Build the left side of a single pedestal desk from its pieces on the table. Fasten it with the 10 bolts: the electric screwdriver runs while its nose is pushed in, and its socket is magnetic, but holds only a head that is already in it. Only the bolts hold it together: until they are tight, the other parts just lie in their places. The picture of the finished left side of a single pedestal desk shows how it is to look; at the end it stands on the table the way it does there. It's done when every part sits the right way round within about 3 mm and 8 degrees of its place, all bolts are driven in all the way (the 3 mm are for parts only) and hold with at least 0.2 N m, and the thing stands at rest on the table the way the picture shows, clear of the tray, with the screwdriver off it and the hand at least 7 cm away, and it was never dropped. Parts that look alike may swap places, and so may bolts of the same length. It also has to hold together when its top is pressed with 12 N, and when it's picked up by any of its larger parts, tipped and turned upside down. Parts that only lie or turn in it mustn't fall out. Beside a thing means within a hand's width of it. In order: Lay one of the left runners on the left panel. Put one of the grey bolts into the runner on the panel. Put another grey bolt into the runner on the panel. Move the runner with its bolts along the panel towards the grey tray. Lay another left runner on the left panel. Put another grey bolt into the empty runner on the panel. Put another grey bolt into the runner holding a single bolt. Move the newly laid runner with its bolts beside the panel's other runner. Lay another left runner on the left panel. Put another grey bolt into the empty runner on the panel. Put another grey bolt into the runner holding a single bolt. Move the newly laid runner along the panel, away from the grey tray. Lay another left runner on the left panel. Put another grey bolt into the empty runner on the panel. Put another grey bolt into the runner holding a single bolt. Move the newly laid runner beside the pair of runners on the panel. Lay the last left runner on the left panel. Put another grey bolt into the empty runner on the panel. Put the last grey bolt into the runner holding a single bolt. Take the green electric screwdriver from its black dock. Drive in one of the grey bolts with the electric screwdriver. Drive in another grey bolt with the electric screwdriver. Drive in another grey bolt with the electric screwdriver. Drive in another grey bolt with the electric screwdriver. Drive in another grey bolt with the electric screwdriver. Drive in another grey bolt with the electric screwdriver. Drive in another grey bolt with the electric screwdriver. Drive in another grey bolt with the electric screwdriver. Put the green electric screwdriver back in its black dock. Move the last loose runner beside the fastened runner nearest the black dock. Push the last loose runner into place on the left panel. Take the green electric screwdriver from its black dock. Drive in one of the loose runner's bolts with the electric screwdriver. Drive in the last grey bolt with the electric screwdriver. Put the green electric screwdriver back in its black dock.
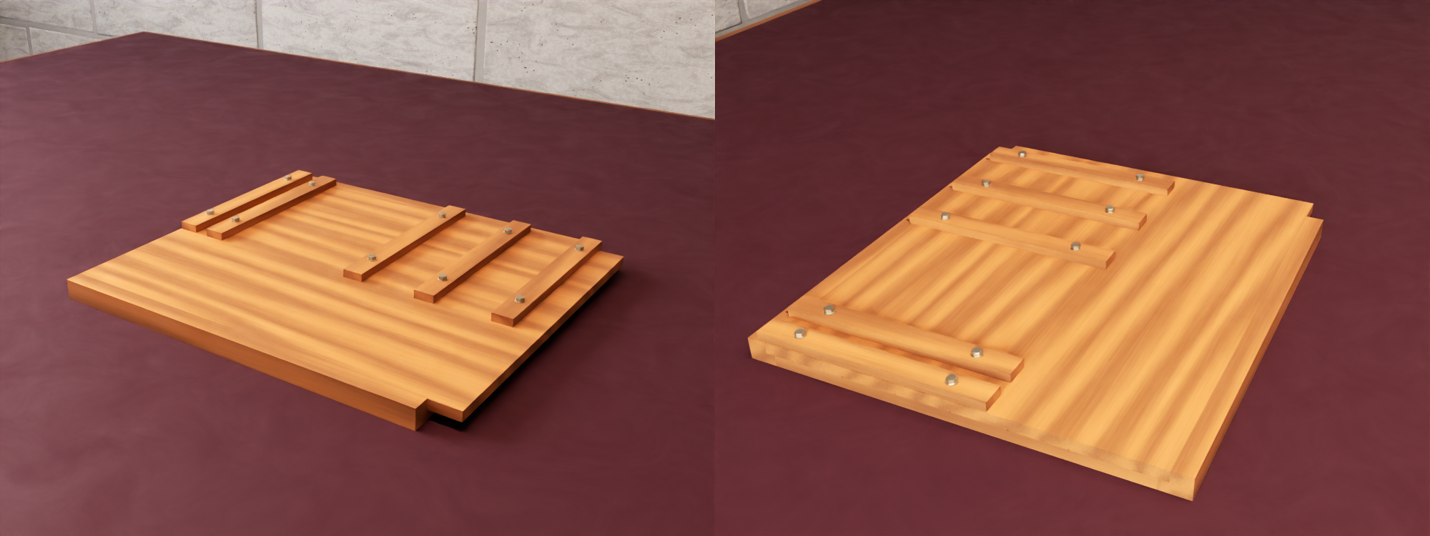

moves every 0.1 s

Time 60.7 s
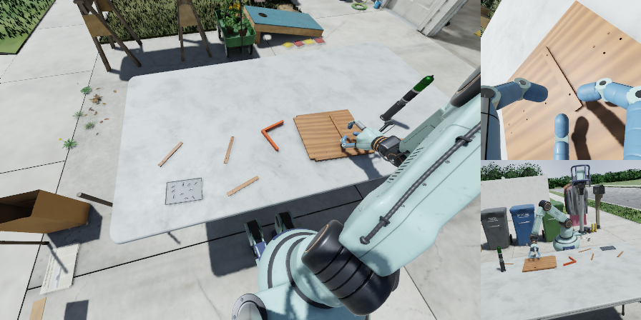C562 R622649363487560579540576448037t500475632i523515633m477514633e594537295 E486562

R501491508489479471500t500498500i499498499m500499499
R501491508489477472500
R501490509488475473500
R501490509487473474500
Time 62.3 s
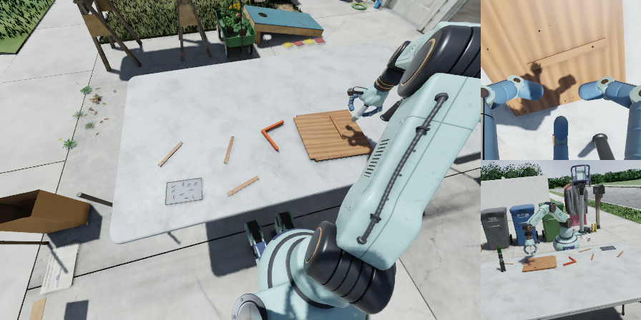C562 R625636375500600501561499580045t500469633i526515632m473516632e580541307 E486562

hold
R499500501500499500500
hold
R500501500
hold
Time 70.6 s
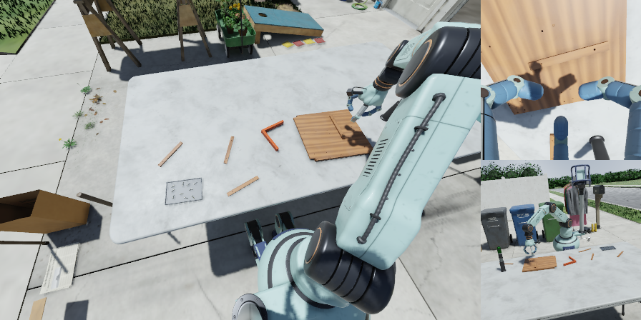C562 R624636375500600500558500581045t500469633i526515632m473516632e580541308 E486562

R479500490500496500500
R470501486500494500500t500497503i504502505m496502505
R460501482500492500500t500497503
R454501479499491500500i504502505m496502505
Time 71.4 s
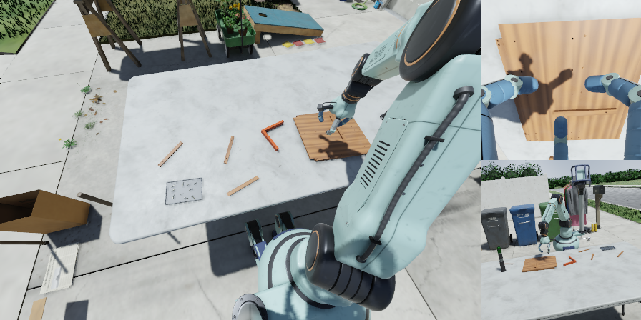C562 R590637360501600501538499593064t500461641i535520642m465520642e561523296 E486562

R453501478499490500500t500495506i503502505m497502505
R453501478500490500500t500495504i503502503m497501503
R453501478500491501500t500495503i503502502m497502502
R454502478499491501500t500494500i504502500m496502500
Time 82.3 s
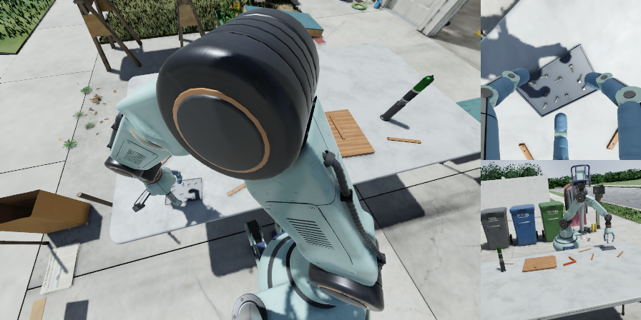C562 R434645292500600500441500580064t500453650i531518649m469518649e498526274 E486562

R494510508500504500500t500524491i479488487m521488487
R494511508500504500500t500521491i485491490m515491490
R494511508500504500500t500494499i512507495m488507495
R494512508500504500500t500488498i508504495m492504495
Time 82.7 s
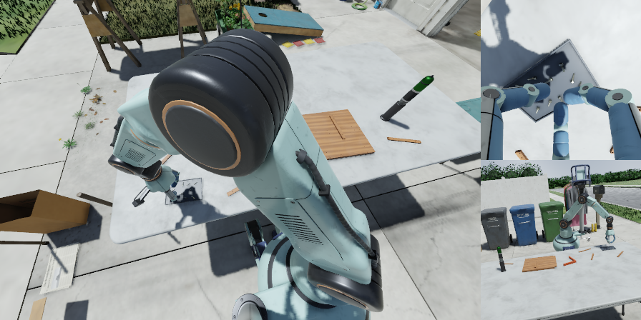C562 R431650295500600500446500584019t500475641i512507636m488507636e494530276 E486562

R494511508500504501500t500494493
R495511506500504500500t500506491i495497498m505497498
R496509505501503500500t500510494
R497508504501502500500t500509498
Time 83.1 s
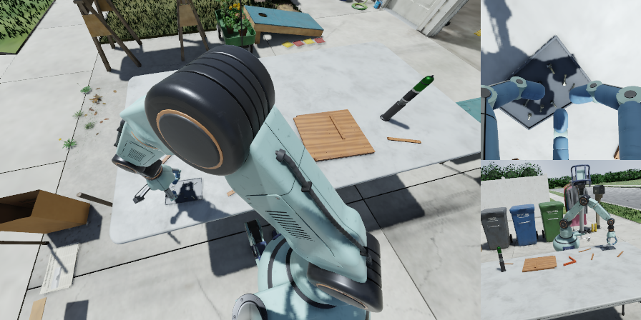C562 R429654298500600500451500587026t500473633i516509633m484509633e491534278 E486562

R498506503t500508499i497498500m503498500
R499504502500501501500m502499500
Rt500504500
Rt500504500
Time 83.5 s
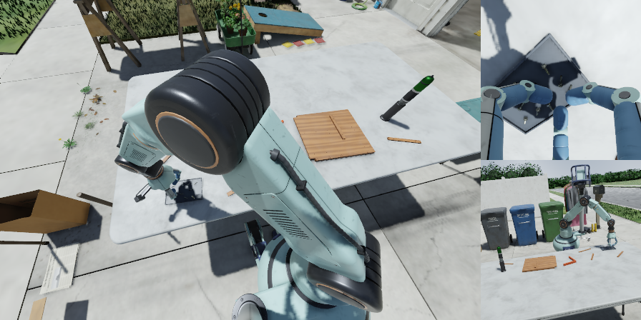C562 R428656299499600500452499588016t500481633i513507633m487507633e490535279 E486562

Rt500500499i499499499m501500499
Rt500502498i496498497m504498497
Rt500504497i493496495m507496495
Rt500506497i492496495m508496495
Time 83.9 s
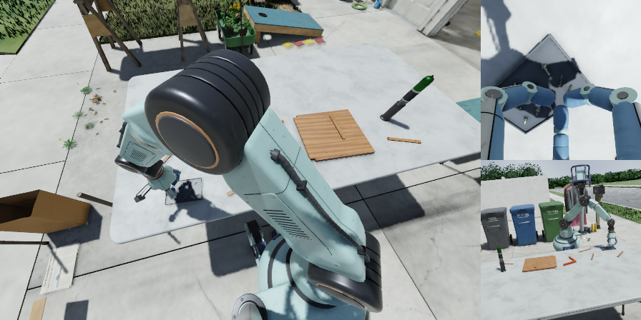C562 R428656299499600500452499588009t500484631i509505630m491505630e490535279 E486562

Ri495497497m505497497
Rt500499503i505504504m495503504
hold
Ri505504503
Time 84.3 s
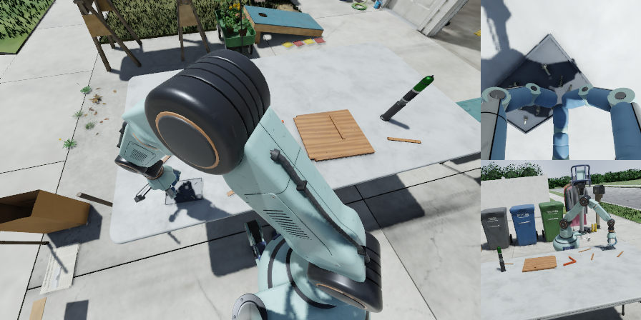C562 R428656299499600500452499588009t500486632i510506631m490506632e490535279 E486562

hold
hold
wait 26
R500501500
R500504499
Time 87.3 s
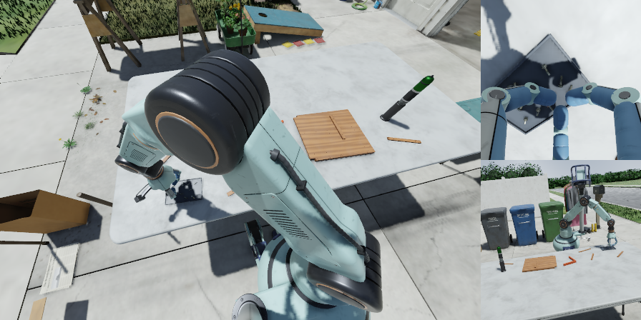C562 R428657299499600500452499588013t500485633i513507632m488507633e490535279 E486562

R499507498500501500500
R498511497500502500500
R498515497
R499513499500501500500
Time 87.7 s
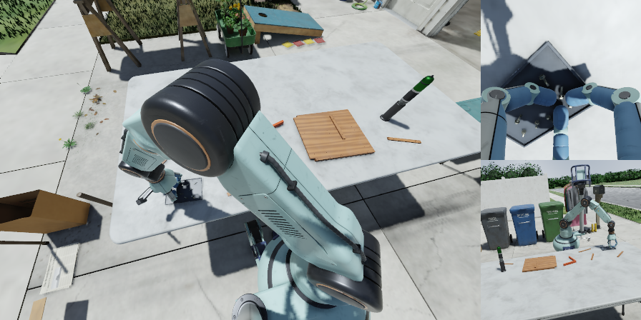C562 R428662298500600500454500589013t500485633i513507632m488507633e488538279 E486562

R500510500
R500505500
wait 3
Rm499500500
hold
hold
Rm499501501
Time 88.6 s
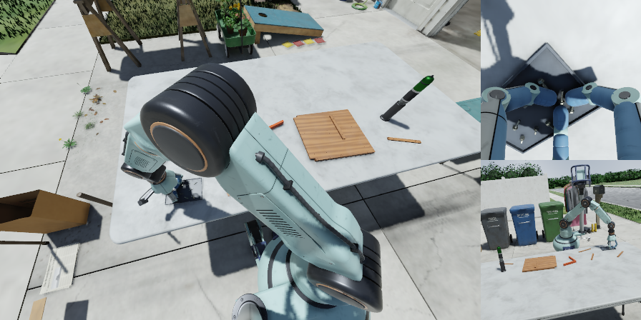C562 R428664298500600500454500589012t500486632i512507632m488507632e487539279 E486562

Rt500504500i496498500m504498500
hold
Rt500504500i496498500m504498500
Rt500504500i496497500m504498500
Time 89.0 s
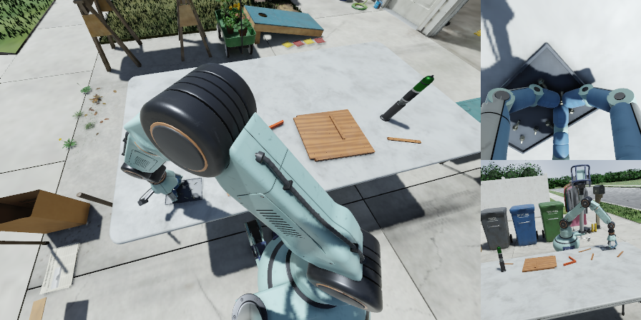C562 R428664298500600500454499589004t500490632i509505632m491505632e487539279 E486562

R500501500t500504501m504498501
R500502500t500499500i500499500m500499500
Rt500501498i497498497m502499497
Rt500503497i495497495m505497495
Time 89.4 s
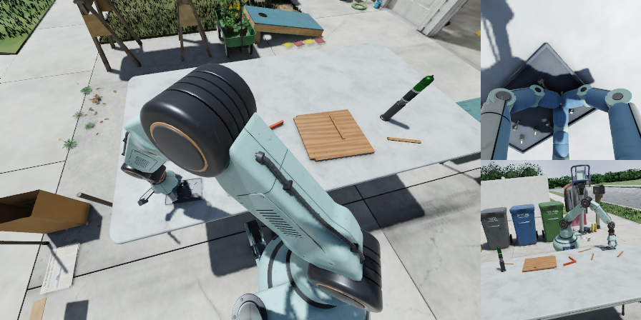C562 R428664298500600500454499589001t500491632i508504632m492504632e487539279 E486562

R500502500t500505497i494497495m506496495
Rt500504498i495497497m506497497
Rt500503498
Rm505497497
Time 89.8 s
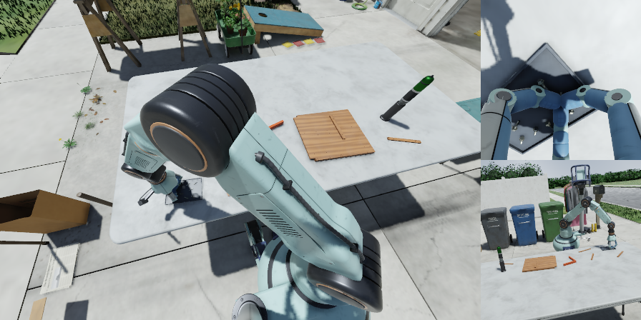C562 R428664298499600500454499589000t500492631i507504631m493504632e487539279 E486562

Ri496498497
Ri495498497m506497496
hold
hold
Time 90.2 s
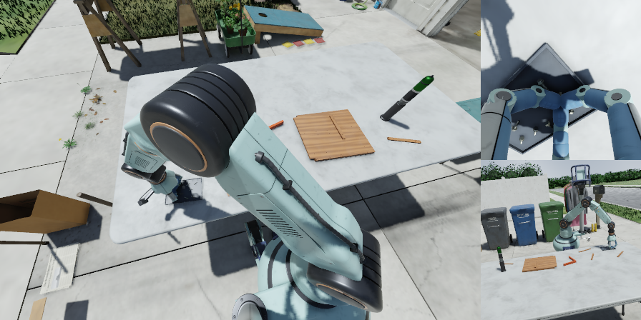C562 R428664298499600500454499589000t500492631i507504631m493504631e487539280 E486562

hold
hold
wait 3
R500500500i496499498
R500497500t500502499m505497497
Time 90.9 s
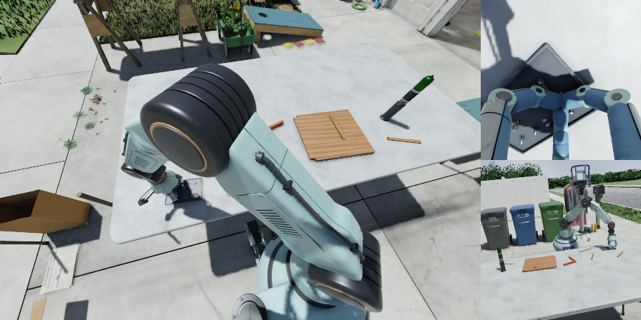C562 R428664298500600500454499589000t500492631i507504631m493504632e487539279 E486562

R500492503500499500500t500501499i498500499m503498498
R500486506500496500500
R501484513500489500500
R502487521500480499500
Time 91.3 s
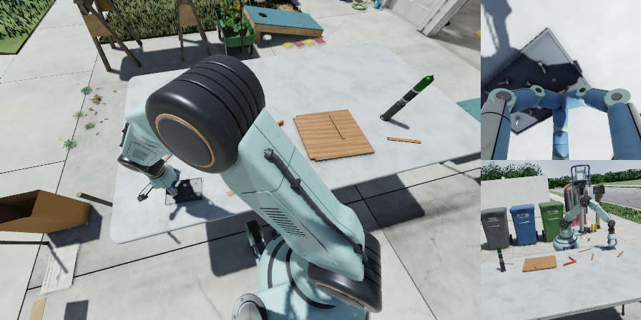C562 R428658302500600500444499583000t500492631i507504631m492504632e489537280 E486562

R503492527500472499500
R503497530500465500500
R504501530500465500500
R503504528500469500500m504498497
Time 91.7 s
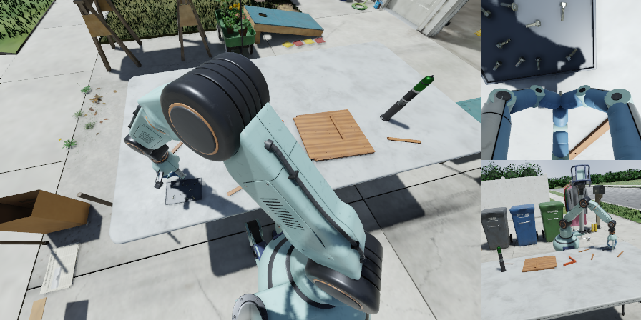C562 R430657315500600500411500546000t500492631i507504631m492504632e490539285 E486562

R502508523500477500500
R501511515501486500500
R501513507501493500500
R500512503
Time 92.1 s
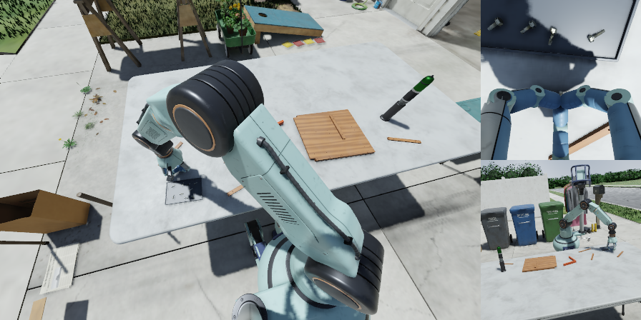C562 R430662321500600500404500528000t500492631i507504631m492504632e489543289 E486562

R500510501
R500507501
R500503500
R500501500
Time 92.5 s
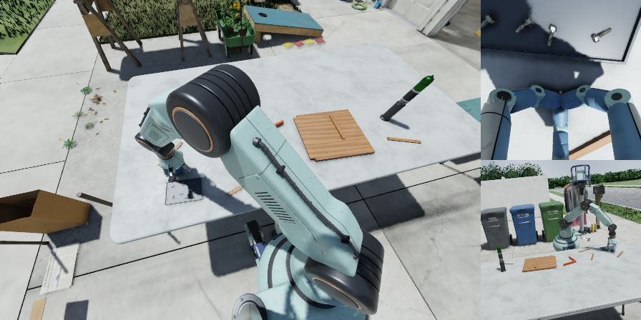C562 R430664321500600500404500528000t500492631i507504631m492504632e488545289 E486562

hold
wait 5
Rt500504497i495498497m507496494
Rt500510493i487494490m514492487
Rt500515488i481490482m521489479
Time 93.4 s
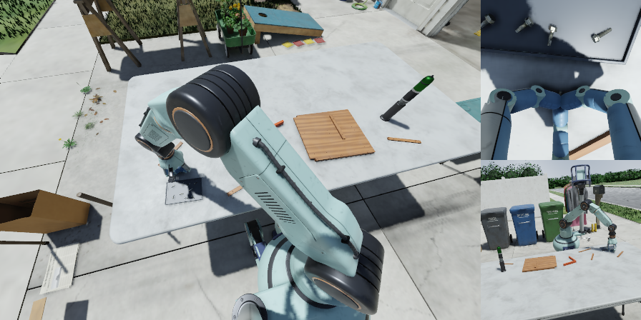C562 R430664321500600500404500528000t500493631i505503631m493503631e488545289 E486562

Rt500515488i481490482m521488479
Rt500509493i488493490m514493488
Rt500502499i498498499m503499498
Rt500498500i502500500m498502500
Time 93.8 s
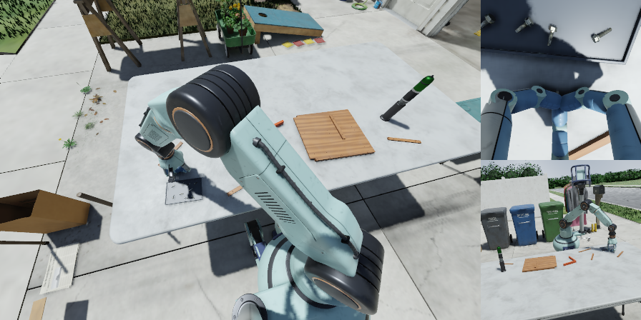C562 R430664321500600500404500528000t500492632i504504630m493502631e488545289 E486562

Rt500498500i503500500
hold
hold
Rt500498499i502501500m498501500
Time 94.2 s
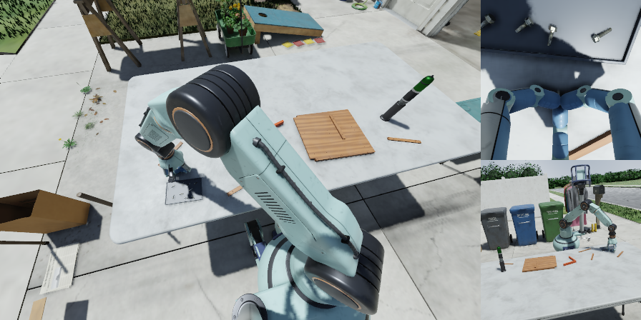C562 R430664321500600500404500528002t500491631i507504630m491504631e488545289 E486562

hold
Rt500498500i503502501m499501501
Rt500498501m499501501
R500499500499499500500t500497502i504502502m498502502
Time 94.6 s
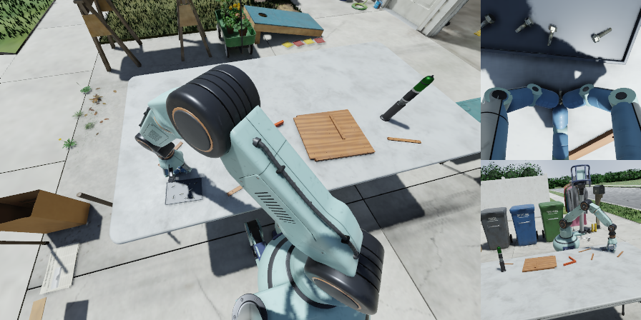C562 R430664321500600500404500528007t500488631i510506631m490505631e488545289 E486562

R500495500498495500500m498502501
R499491501496489500500
R498491503493479500500
R497492504490471501500
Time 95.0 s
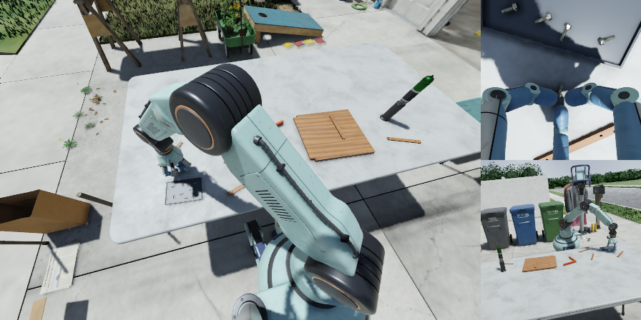C562 R430661322501600492400501504012t500486633i512507632m488507632e489546291 E486562

R496494504488467502500
R496495504488466504500
R497495504488467505500
R497495504488469506500
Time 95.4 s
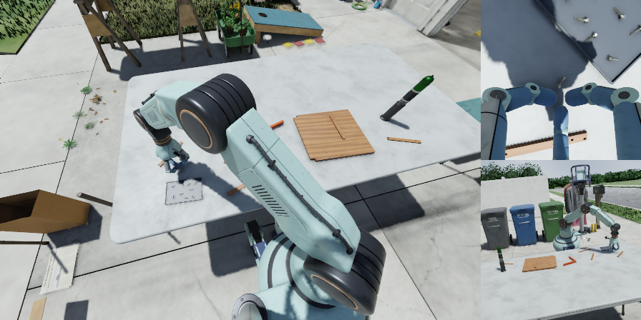C562 R428658323504597475410492456012t500486633i512507632m488507632e488552295 E486562

R498497503491476505500
R499498502494484504500
R499499501497492502500
hold
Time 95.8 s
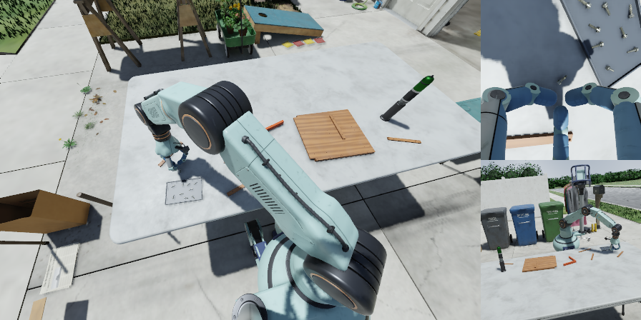C562 R428658323505595468422484440012t500486633i512507632m488507632e487557298 E486562

hold
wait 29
R502502498
R504504496500499500500
R505508495500497500500
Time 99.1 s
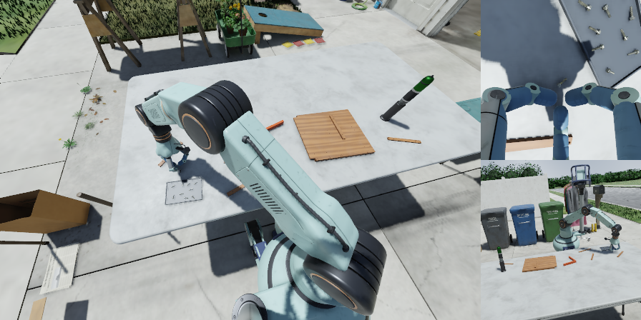C562 R429658323505595468422484439012t500486633i512507632m488507632e487557297 E486562

R506512494500496500500
R505512494
R503510497
R501506499
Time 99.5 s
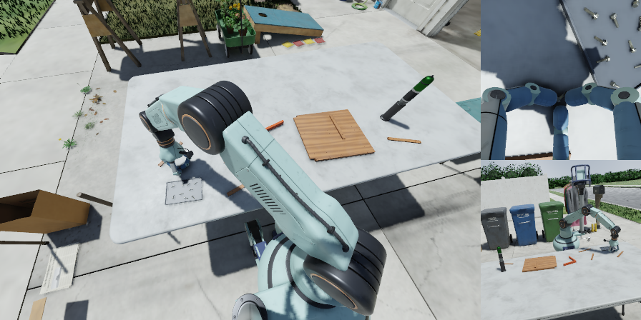C562 R431663320507595469424484437012t500486633i512507632m488507632e486557297 E486562

hold
hold
Rt500499501m499500501
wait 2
Rt500499501
hold
Rt500504500i496498500m504498500
Rt500505500
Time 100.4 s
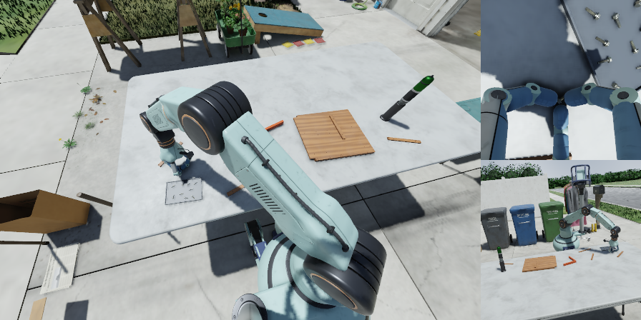C562 R431663320507595469424484437008t500488632i511506633m490506632e486557297 E486562

R500502500i496498500m504498500
Rt500504500i496497500m504497500
Rt500504500i496497500
Rt500499500i496498500m499500500
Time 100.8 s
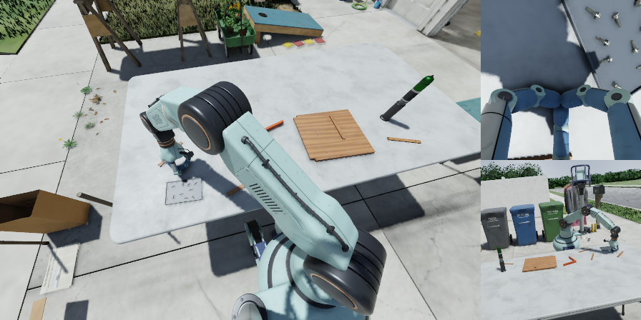C562 R430663321506595469424484437001t500492633i507504633m492505633e486557298 E486562

Rt500501499i499499499m502499499
Rt500503497i497498497m505497496
hold
Rt500504498
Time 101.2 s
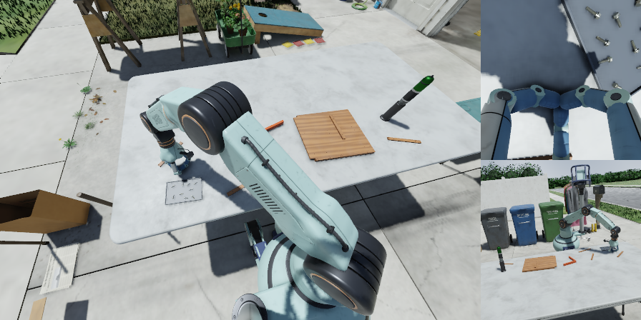C562 R431664320506595469424484437000t500491632i506503631m492505632e486557298 E486562

Ri498499499
hold
hold
Rm504496497
hold
Ri498499500
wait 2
Rt500504497
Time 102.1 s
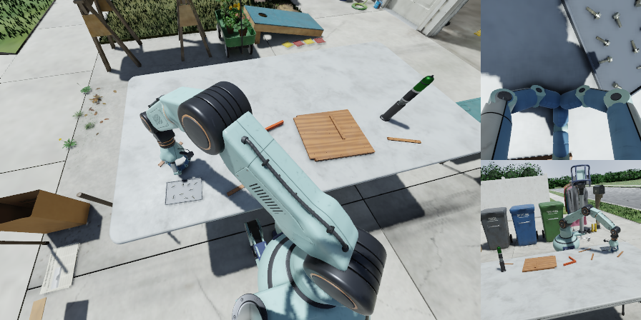C562 R431664321506595469424484437000t500492633i506503631m492504632e486557298 E486562

Ri498500500
hold
R500501499
R500500499
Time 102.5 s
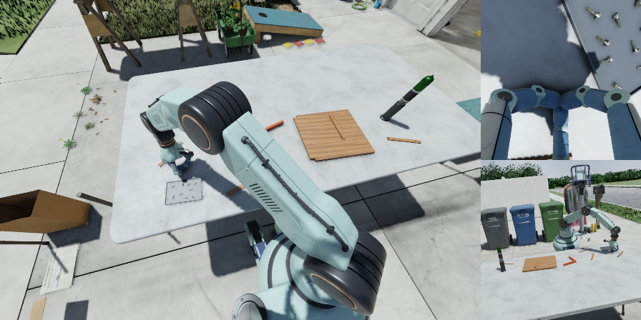C562 R431664320506595469424484437000t500492633i506504631m492504632e486557297 E486562

R500498499m505497496
R500497499
R500495498503500501500
R501493496509500502500i498498499
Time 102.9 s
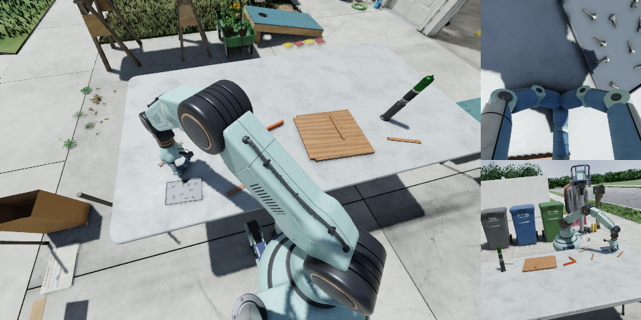C562 R431662320506595470424485436000t500492632i507504632m492504632e487555296 E486562

R501493493516501502500
R502495490522502503500
R502496488525502504500t500503498
R502497487526502504500
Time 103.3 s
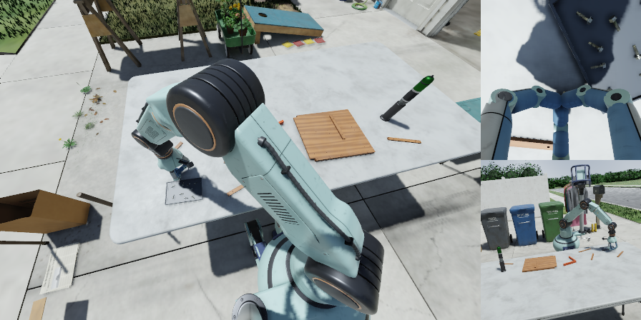C562 R431660317501600500423501436000t500493632i507504633m493504632e490541287 E486562

R501498487525502504500i497498497
R501499488523502504500
R501500489516501503500m504498497
R500503491
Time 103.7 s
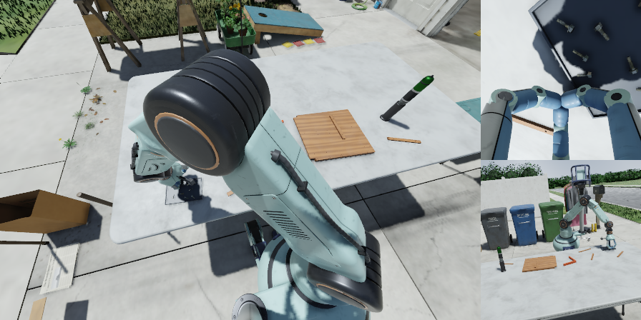C562 R431660312495595531422516440000t500493632i507504633m493504632e490535278 E486562

R501503494499500500500
R501501495496500499500i496498497
R501499495495500499500
R501499496495500499500
